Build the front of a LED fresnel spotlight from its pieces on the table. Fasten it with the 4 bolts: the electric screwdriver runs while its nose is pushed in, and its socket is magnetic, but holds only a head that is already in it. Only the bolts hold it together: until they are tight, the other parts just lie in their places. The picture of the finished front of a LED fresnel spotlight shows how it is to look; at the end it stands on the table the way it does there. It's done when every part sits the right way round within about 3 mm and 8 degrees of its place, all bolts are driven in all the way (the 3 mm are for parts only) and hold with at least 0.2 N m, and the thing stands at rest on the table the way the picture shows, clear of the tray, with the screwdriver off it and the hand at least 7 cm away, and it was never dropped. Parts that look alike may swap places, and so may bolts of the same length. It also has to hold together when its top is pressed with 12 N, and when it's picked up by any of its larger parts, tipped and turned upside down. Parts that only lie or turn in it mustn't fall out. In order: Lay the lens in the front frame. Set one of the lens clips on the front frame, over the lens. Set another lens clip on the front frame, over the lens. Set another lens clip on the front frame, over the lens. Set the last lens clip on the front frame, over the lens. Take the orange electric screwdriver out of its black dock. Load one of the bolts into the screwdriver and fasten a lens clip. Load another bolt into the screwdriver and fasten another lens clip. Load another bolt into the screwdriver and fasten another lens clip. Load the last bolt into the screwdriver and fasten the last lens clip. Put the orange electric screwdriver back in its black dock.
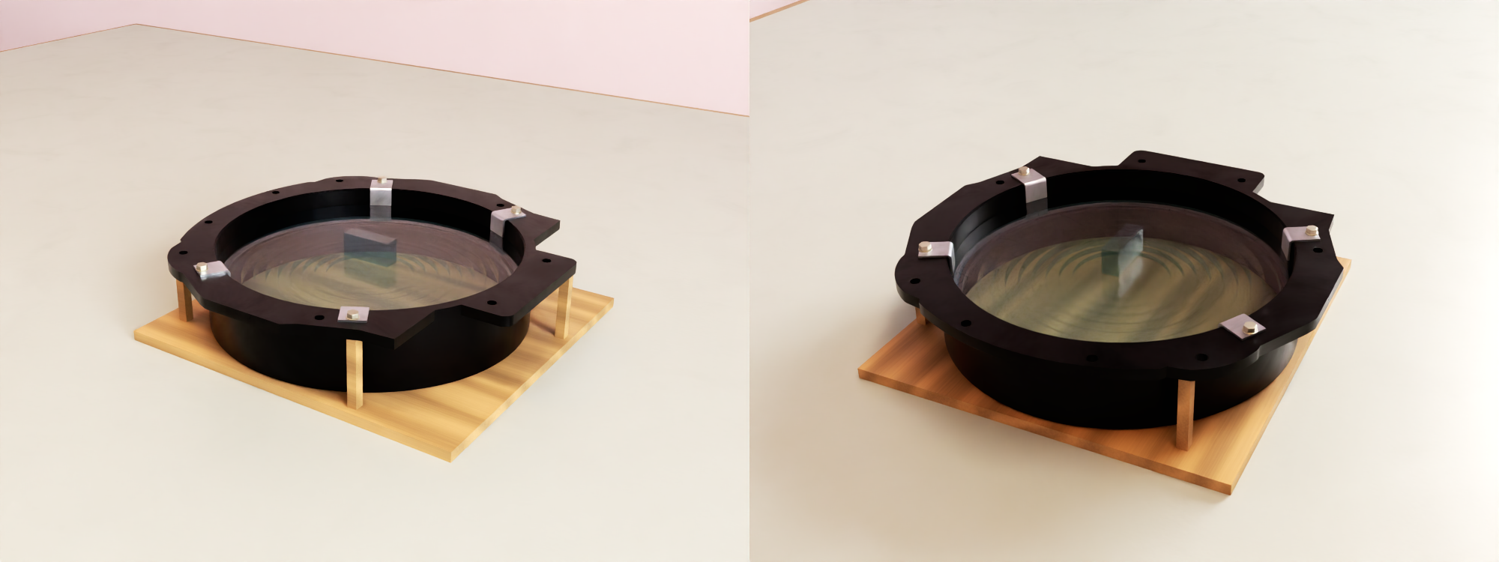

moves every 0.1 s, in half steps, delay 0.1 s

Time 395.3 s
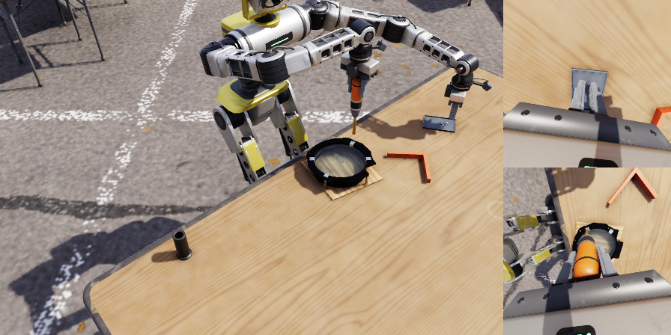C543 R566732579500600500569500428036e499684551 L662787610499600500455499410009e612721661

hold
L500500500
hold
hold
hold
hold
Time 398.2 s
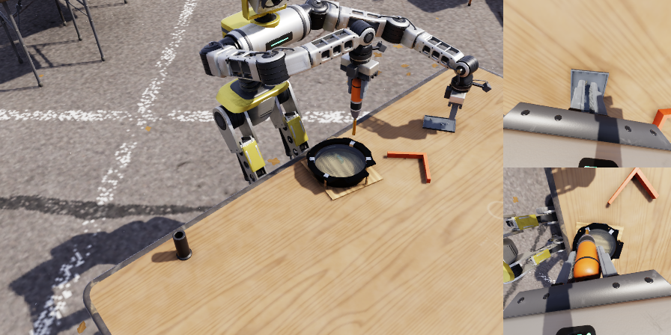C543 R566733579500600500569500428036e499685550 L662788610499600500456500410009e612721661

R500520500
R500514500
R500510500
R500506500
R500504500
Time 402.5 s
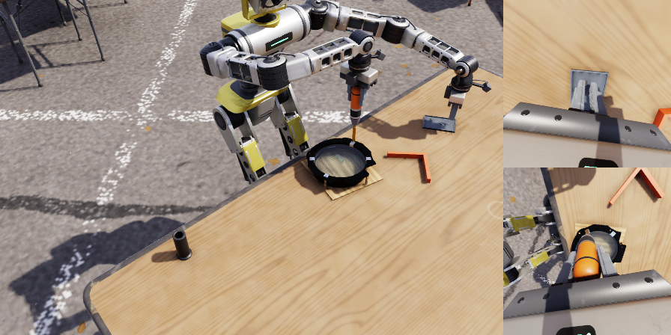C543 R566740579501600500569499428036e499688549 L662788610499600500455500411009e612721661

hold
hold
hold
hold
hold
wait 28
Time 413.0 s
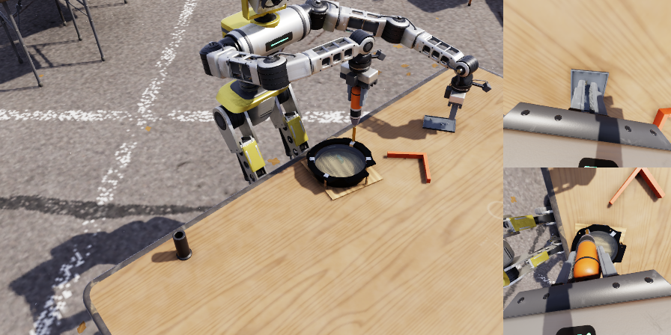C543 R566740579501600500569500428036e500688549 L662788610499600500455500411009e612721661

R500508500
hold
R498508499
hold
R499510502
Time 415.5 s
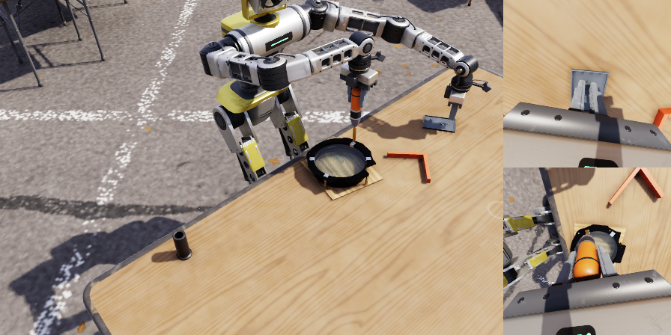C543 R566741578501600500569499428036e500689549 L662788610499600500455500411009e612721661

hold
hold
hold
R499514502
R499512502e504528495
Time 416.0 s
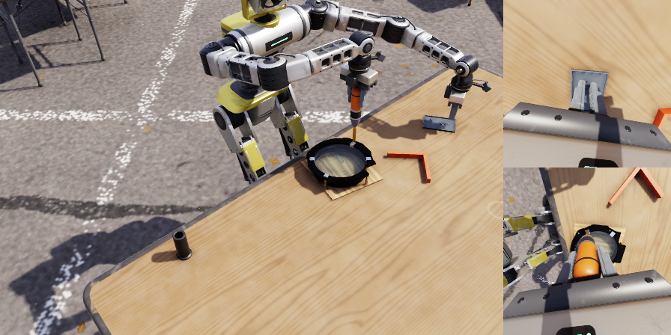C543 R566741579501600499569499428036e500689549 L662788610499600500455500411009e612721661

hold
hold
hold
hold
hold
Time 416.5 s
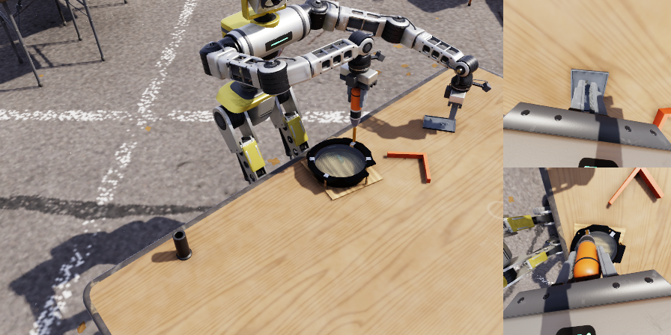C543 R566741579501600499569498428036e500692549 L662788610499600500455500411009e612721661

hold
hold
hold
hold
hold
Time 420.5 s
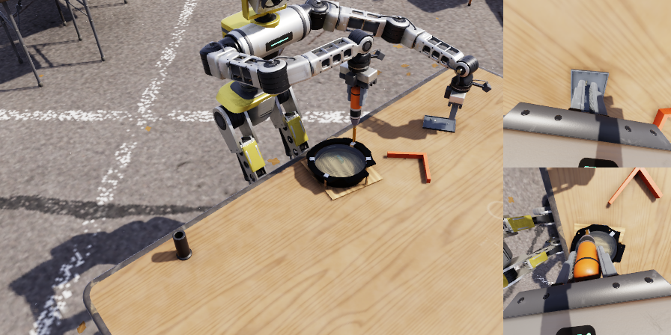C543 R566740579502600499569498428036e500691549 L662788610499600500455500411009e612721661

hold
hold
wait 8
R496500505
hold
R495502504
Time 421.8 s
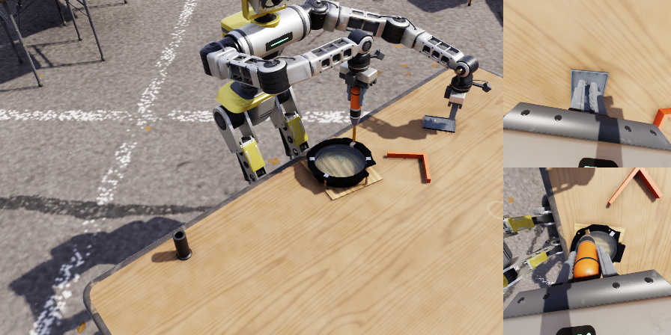C543 R566740579502600499569498428036e500691549 L662788610499600500455500411009e612721661

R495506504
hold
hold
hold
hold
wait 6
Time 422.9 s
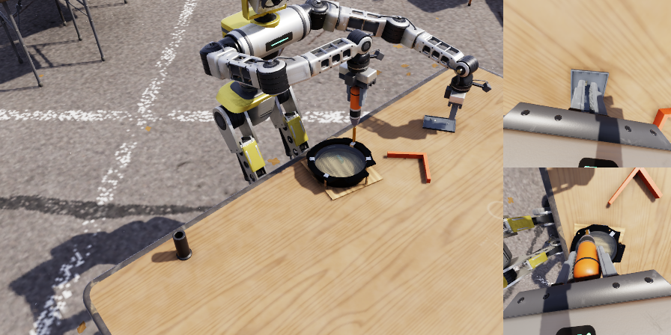C543 R565740579502600499569497428036e499691548 L662788610499600500455500411009e612721661

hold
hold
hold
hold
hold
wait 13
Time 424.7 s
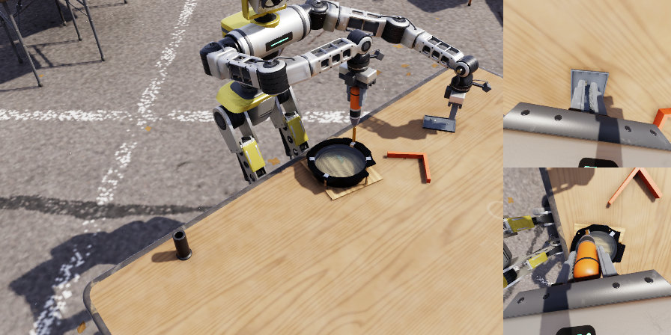C543 R565740579502600499569497428036e499691548 L662788610499600500455500411009e612721661

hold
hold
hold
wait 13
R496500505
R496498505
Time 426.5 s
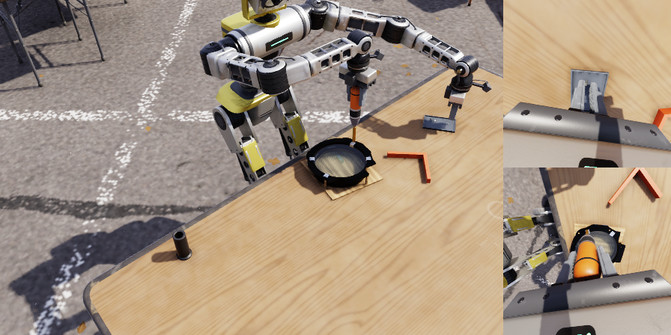C543 R565740579502600499569497428036e499691548 L662788610499600500455500411009e612721661

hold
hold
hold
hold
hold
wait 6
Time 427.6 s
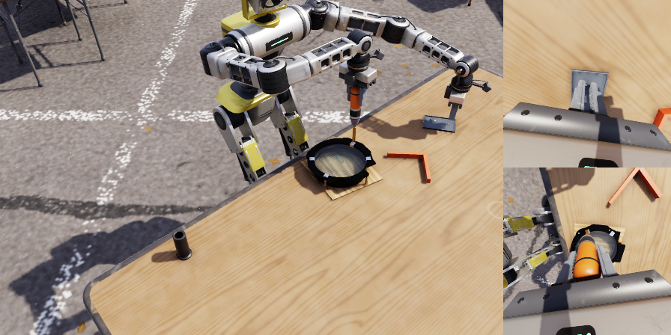C543 R565740579502600499569497428036e499691548 L662788610499600500455500411009e612721661

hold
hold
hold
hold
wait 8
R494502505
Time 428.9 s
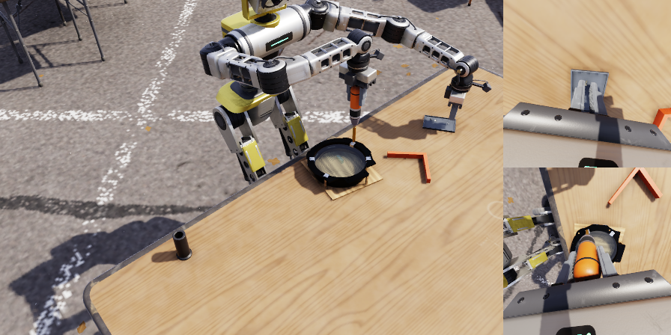C543 R565740579502600499569497428036e499691548 L662788610499600500455500411009e612721661

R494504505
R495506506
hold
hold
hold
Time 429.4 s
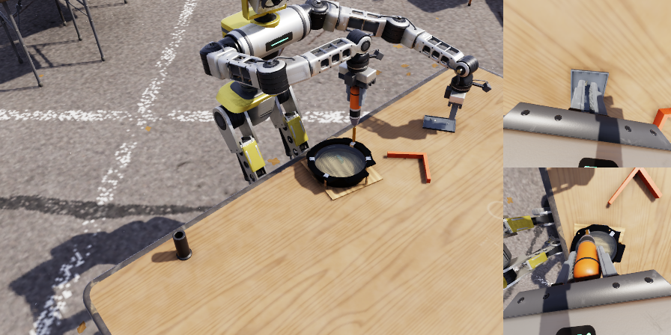C543 R565740579503600498569497428036e499691548 L662788610499600500455500411009e612721661

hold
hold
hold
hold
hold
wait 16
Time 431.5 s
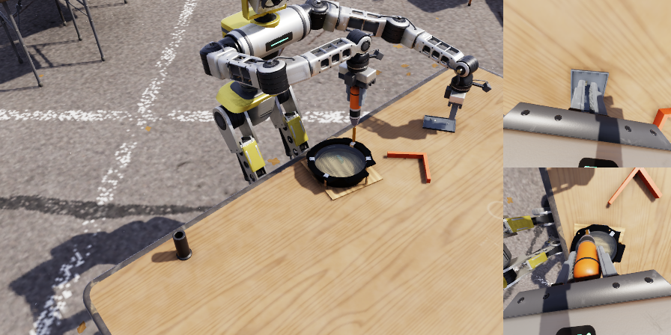C543 R565740579503600498569497428036e499691548 L662788610499600500455500411009e612721661

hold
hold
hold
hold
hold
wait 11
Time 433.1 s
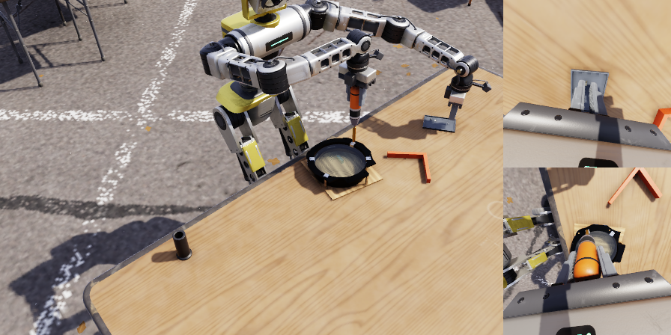C543 R565740579503600498569497428036e499691548 L662788610499600500455500411009e612721661

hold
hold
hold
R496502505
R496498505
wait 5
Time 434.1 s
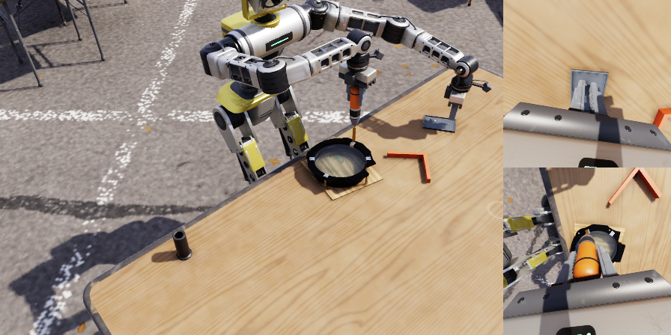C543 R565740579503600498569497428036e499691548 L662788610499600500455500411009e612721661

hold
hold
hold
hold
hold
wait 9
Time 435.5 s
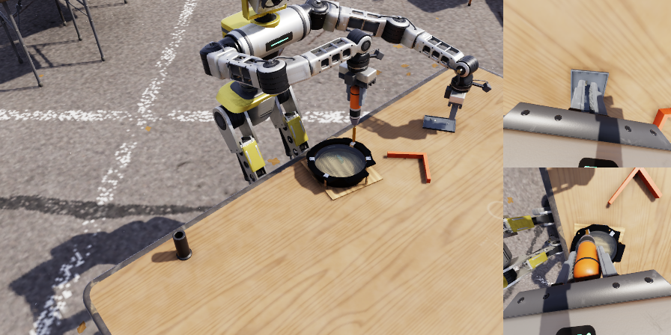C543 R565740579502600498569497428036e499691548 L662788610499600500455500411009e612721661

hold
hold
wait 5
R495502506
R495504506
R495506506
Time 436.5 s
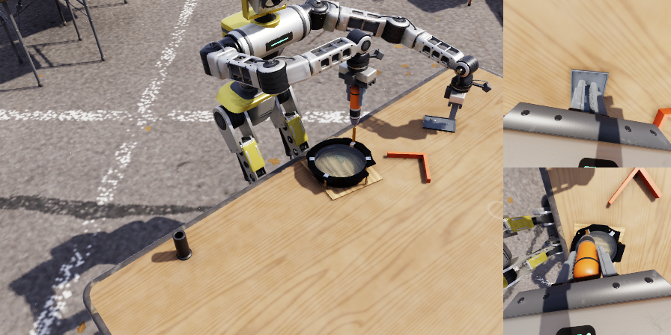C543 R565740579503600498569497428036e499691548 L662788610499600500455500411009e612721661

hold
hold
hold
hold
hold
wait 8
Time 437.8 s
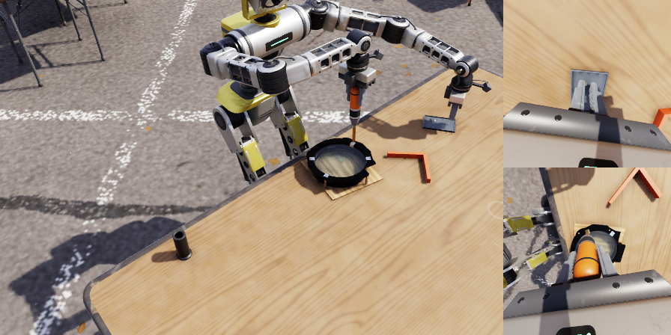C543 R565740579503600498569497428036e499691548 L662788610499600500455500411009e612721661

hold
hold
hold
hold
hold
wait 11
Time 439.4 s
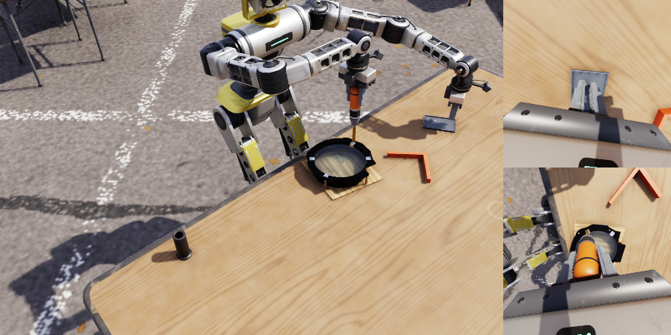C543 R565740579503600498569497428036e499691548 L662788610499600500455500411009e612721661

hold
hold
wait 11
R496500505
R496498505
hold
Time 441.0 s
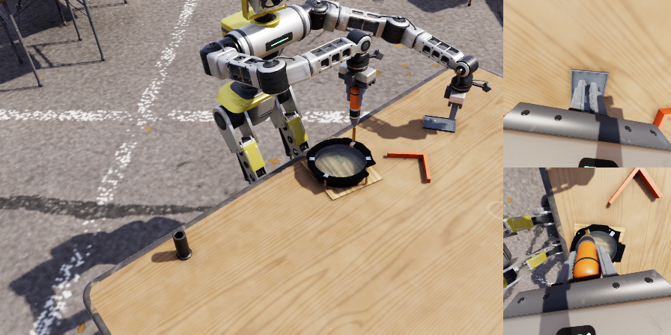C543 R565740579503600498569497428036e499691548 L662788610499600500455500411009e612721661

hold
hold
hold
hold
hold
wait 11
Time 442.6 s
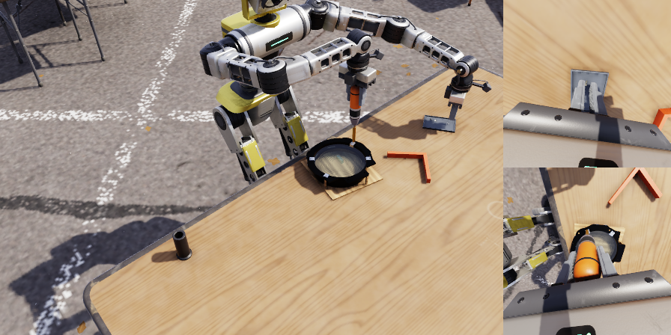C543 R565740579502600498569497428036e499691548 L662788610499600500455500411009e612721661

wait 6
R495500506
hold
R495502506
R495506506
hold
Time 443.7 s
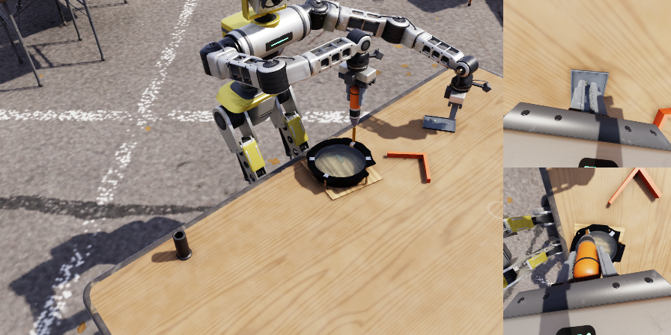C543 R565740579503600498569497428036e499691548 L662788610499600500455500411009e612721661

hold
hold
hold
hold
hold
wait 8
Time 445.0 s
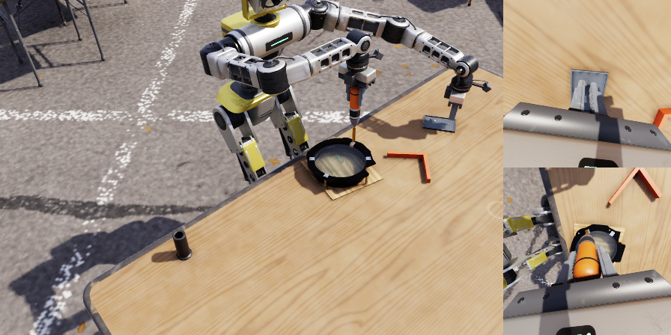C543 R565740579503600498569497428036e499691548 L662788610499600500455500411009e612721661

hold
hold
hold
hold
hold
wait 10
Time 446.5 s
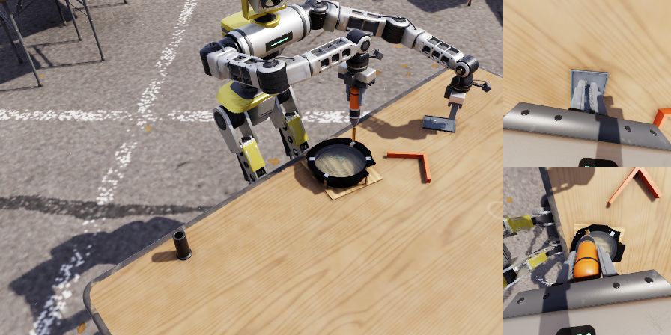C543 R565740579503600498569497428036e499691548 L662788610499600500455500411009e612721661

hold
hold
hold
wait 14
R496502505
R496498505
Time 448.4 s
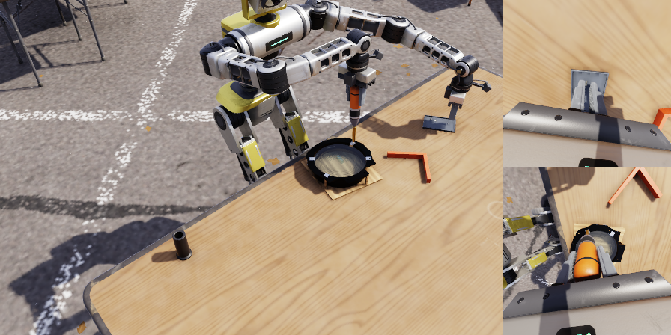C543 R565740579503600498569497428036e499691548 L662788610499600500455500411009e612721661

hold
hold
hold
hold
hold
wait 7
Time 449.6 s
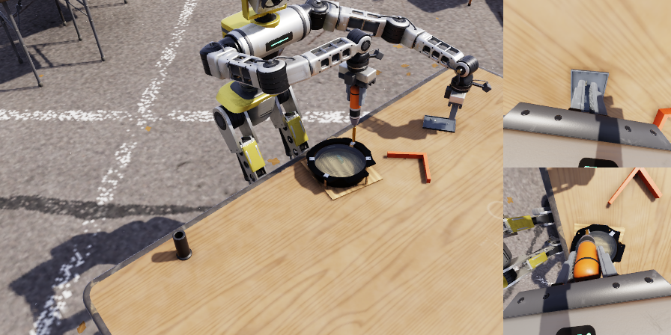C543 R565740579503600498569497428036e499691548 L662788610499600500455500411009e612721661

hold
hold
hold
hold
R495500506
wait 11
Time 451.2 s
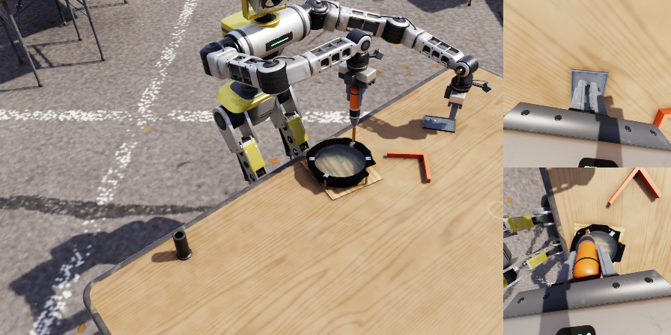C543 R565740579503600498569497428036e499691548 L662788610499600500455500411009e612721661

R495504506
R495506506
hold
hold
hold
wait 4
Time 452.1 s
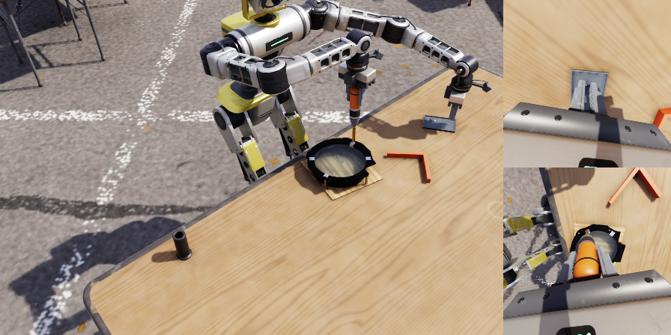C543 R565740579503600498569497428036e499691548 L662788610499600500455500411009e612721661

hold
hold
hold
hold
hold
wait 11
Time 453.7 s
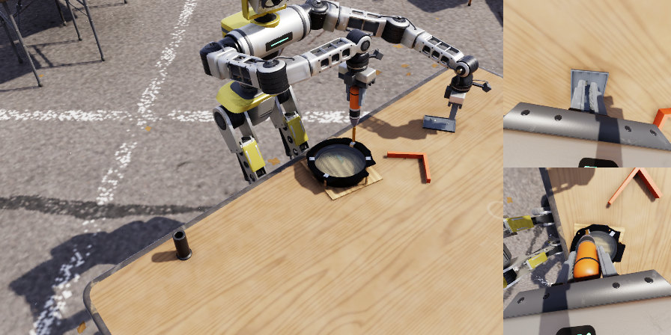C543 R565740579503600498569497428036e499691548 L662788610499600500455500411009e612721661

hold
hold
hold
hold
hold
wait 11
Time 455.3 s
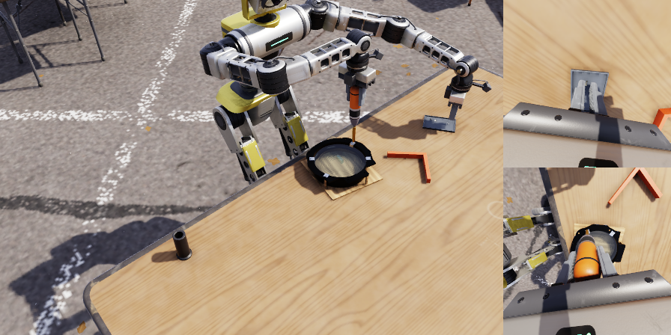C543 R565740579503600498569497428036e499691548 L662788610499600500455500411009e612721661

hold
hold
hold
hold
hold
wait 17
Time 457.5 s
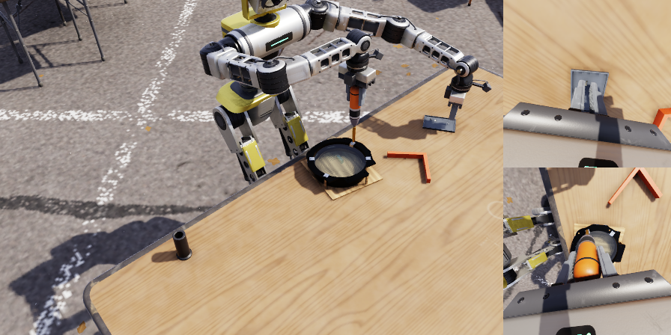C543 R565740579503600498569497428036e499691548 L662788610499600500455500411009e612721661

hold
hold
hold
hold
hold
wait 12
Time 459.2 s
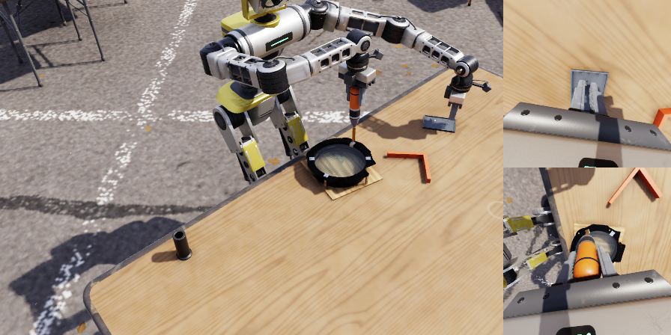C543 R565740579503600498569497428036e499691548 L662788610499600500455500411009e612721661

hold
hold
hold
hold
hold
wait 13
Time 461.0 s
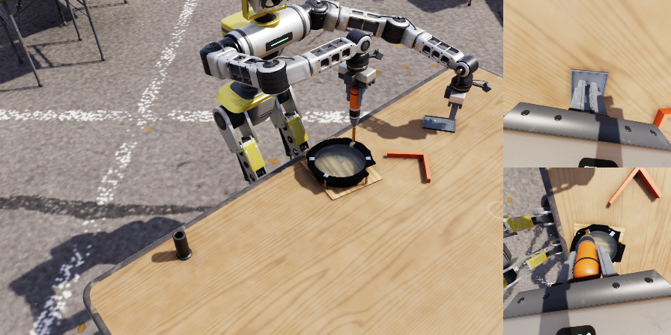C543 R565740579503600498569497428036e499691548 L662788610499600500455500411009e612721661

hold
hold
hold
hold
hold
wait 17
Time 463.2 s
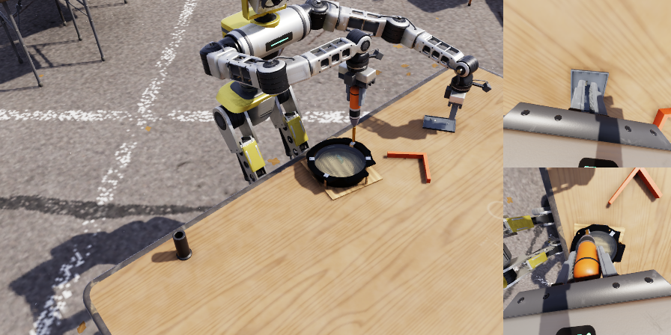C543 R565740579503600498569497428036e499691548 L662788610499600500455500411009e612721661

hold
hold
hold
hold
hold
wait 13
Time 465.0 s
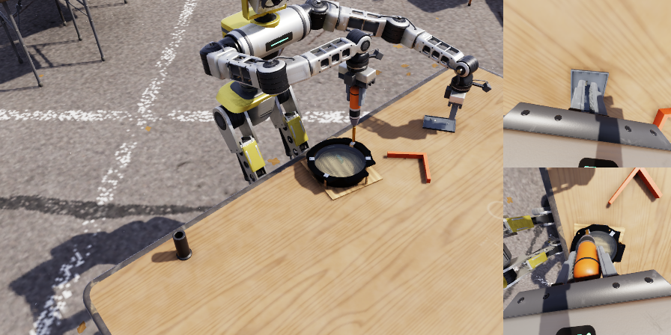C543 R565740579503600498569497428036e499691548 L662788610499600500455500411009e612721661

hold
hold
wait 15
R496504505
R498504503
R501502498
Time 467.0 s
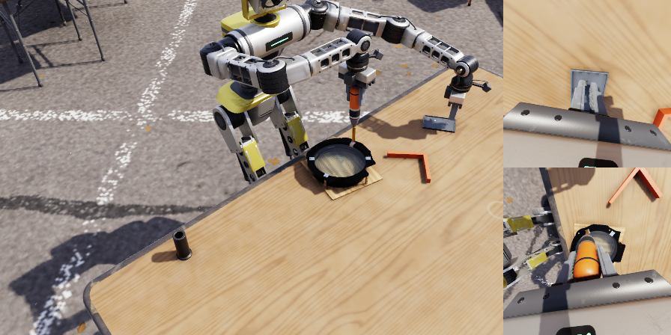C543 R565740579503600498569497428036e499691548 L662788610499600500455500411009e612721661

R502502497
R504502495
R502500497
R500498497
R500496497
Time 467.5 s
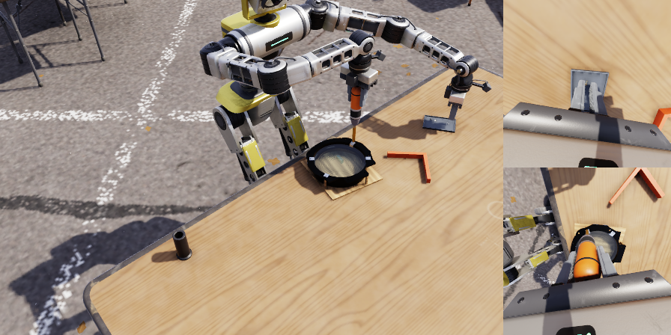C543 R566740578501600500569500428036e500691549 L662788610499600500455500411009e612721661

R501494498
R500492500
R500490500
R500484500
R500478500
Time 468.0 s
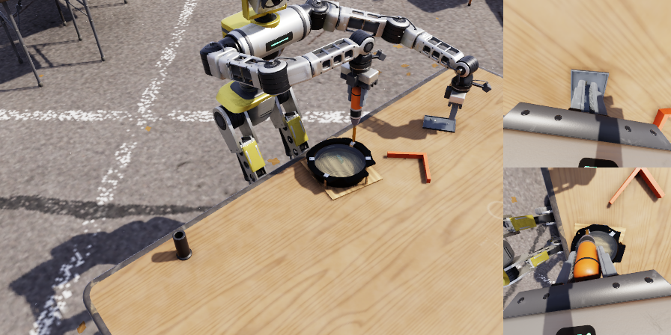C543 R566740578501600501569500428036e500691549 L662788610499600500455500411009e612721661

R500474500
R500468500
R500468500
R502472501
R500482500
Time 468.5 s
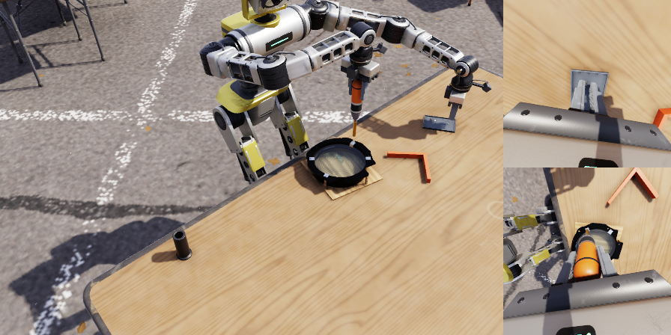C543 R566733578500600500569500428036e500688550 L662788610499600500455500411009e612721661

R499492502
L500500500
hold
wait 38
R500494500 L494498498500502500508
R500490500 L484492495500506500500
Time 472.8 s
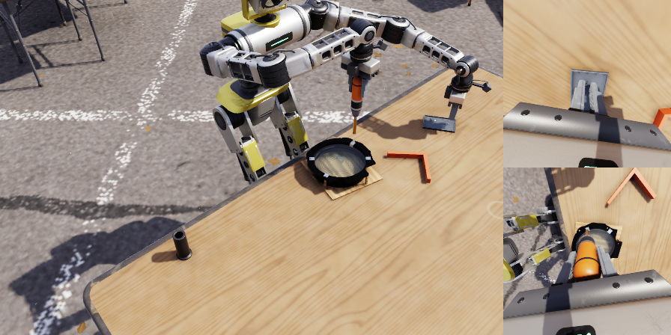C543 R566731578500600500569500428036e500687550 L662788610499600500455500411009e612721661

R492482494 L465482490500512500500
R478474486 L442472483500522500500
R459472471 L426468475500530500500
R441478459 L415466472500532500500
R428484449 L411468471500532500500
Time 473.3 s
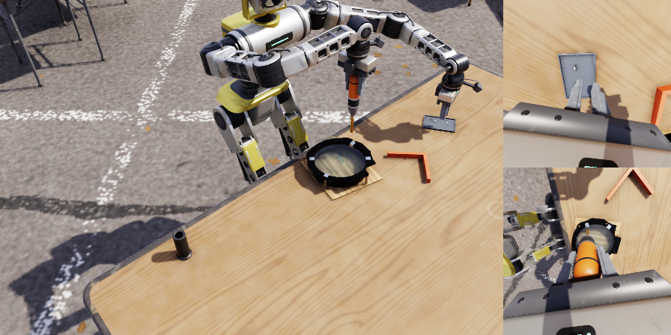C543 R561726575501600500569500428036e496685547 L650782607499600500441500419017e613720668

R423486445 L411468468499534502500
R423484445 L409472467499534502500
R422484447e415480472 L412474467500534500500
R424480448 L411478468500534500500
R428476449 L409480470499534502500
